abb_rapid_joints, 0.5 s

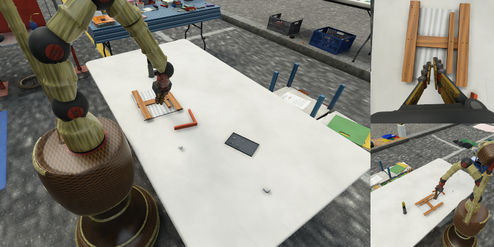R joints -7 4 41 108 48 35 54, 459 167 73, -1 42 -91, 100 2 0, 6. Torso joints 152. Base. Camera 77 -776 814, 38 63 -68, 86 -52 -1
MoveAbsJ [-6.6,4.4,40.6,107.6,47.9,34.6,53.6], vmax, fine, tool0;
g_MoveTo 5.8;
Set_torso [151.7];
Set_base [0.0,0.0,0.0];

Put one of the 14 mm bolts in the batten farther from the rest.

MoveAbsJ [-32.5,9.3,26.1,116.1,5.3,27.3,116.0], vmax, fine, tool0;
g_MoveTo 0.1;
Set_base [-0.1,0.1,0.0];
